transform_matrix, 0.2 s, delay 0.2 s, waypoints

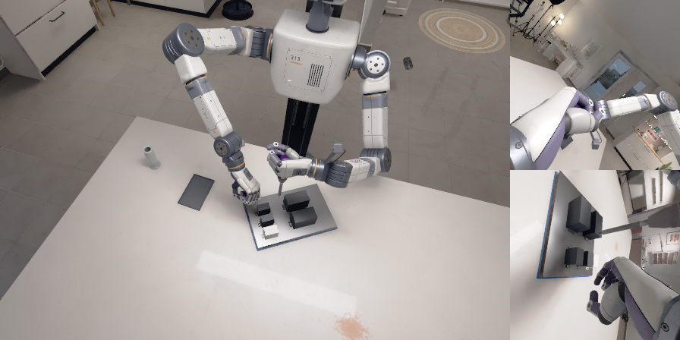R 601 -87 884, 48 -13 -87, 8 99 -11, 4, tips 17 33 106, 18 61 108, 6 43 74, -10 40 66, -21 39 60. L 504 -33 1100, -52 -85 -2, -85 52 -10, 0, tips 36 -65 102, 20 -37 69, 6 -35 69, -9 -30 67, -21 -28 66. Base. Camera 1045 81 1784, -54 -16 -83, -30 95 2
right matrix: -0.876 0.078 0.477 0.601 0.015 0.991 -0.134 -0.087 -0.483 -0.110 -0.869 0.884; gripper: 0.004; thumb: 0.017 0.033 0.106; index: 0.018 0.061 0.108; middle: 0.006 0.043 0.074; ring: -0.010 0.040 0.066; little: -0.021 0.039 0.060
left matrix: -0.099 -0.847 -0.522 0.504 0.036 0.522 -0.852 -0.033 0.994 -0.103 -0.021 1.100; gripper: 0.000; thumb: 0.036 -0.065 0.102; index: 0.020 -0.037 0.069; middle: 0.006 -0.035 0.069; ring: -0.009 -0.030 0.067; little: -0.021 -0.028 0.066
base: 0.000 0.000 0.000

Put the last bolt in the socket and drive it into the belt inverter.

right matrix: -0.966 0.139 0.217 0.601 0.098 0.977 -0.191 -0.091 -0.238 -0.163 -0.957 0.887; thumb: 0.018 0.032 0.106; middle: 0.005 0.044 0.074; ring: -0.010 0.041 0.065
left matrix: -0.099 -0.848 -0.521 0.494 0.030 0.521 -0.853 -0.021 0.995 -0.101 -0.026 1.049; thumb: 0.034 -0.069 0.100; index: 0.022 -0.044 0.057; middle: 0.005 -0.043 0.057; ring: -0.010 -0.042 0.051; little: -0.022 -0.040 0.046
base: 0.000 -0.001 0.000
